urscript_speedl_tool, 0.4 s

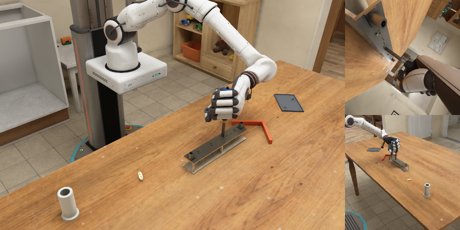R 101 554 885, -98 17 -8, 11 17 -98, 0, tips 49 92 145, 29 60 90, 8 56 92, -14 51 85, -31 49 80. Base. Camera 717, 1 55 84, 100 -1 0

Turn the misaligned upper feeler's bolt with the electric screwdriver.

speedl(in_tool([-0.008, 0.052, 0.000, -0.57, -0.09, -0.11]), a=5)
rq_move(255)
set_thumb([0.000, 0.000, 0.000])
set_index([0.000, 0.000, 0.000])
set_middle([0.000, 0.000, 0.000])
set_ring([0.000, 0.000, 0.000])
set_little([0.000, 0.000, 0.000])
set_base([0.000, 0.000, 0.000])
